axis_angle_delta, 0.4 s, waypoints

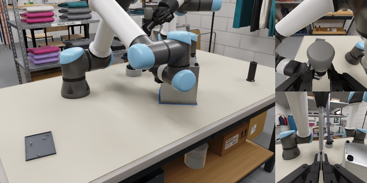R 430 -221 216, -96 26 -6, 26 97 0, 2. L 407 -208 373, 0 -82 -57, -100 0 0, 29. Camera 1220 -866 521, -74 54 -39, 59 81 0

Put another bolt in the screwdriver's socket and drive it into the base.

right position: 0.0 0.0 0.0; gripper: 0.0
left position: 0.0 0.0 -0.3; rotation: -0.88 -0.36 0.30 0.4; gripper: 1.9
